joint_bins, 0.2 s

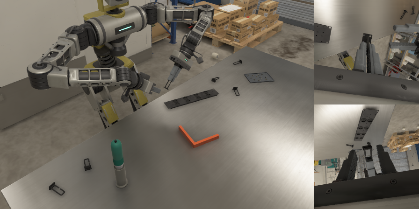R joints 87 59 -96 117 -59 44 126, 387 -76 938, 0 77 -64, -100 -5 -6, 39. L joints 91 49 -95 116 -70 48 49, 389 34 942, -1 -68 -73, -17 -72 67, 4. Torso joints 362. Base. Camera 1062 -726 1590, -56 55 -62, 70 71 0

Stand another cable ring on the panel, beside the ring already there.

128 142 128 125 120 149 98 99 126 135 133 126 125 146 66 1 128 128 128 128
